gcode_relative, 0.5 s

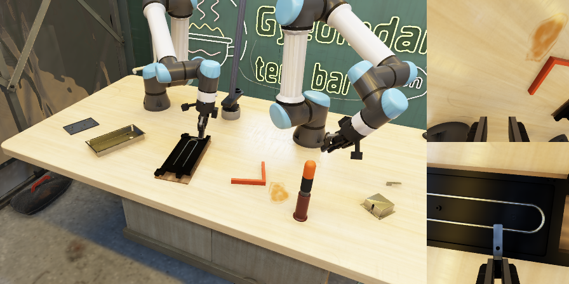R 379 24 112, 12 -10 -99, -96 -27 -9, 7. L 378 527 179, -22 -52 -83, 62 -73 29, 22. Camera 1407 564 811, -76 -36 -54, -43 90 0

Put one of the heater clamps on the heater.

T1 G91 G1 X-4.5 Y-27.3 Z-22.7 A-4.4 B3.0 C-5.9 S0.1
T2 G91 G1 X-49.6 Y100.8 Z-29.9 A5.5 B4.7 C26.5 S22.0
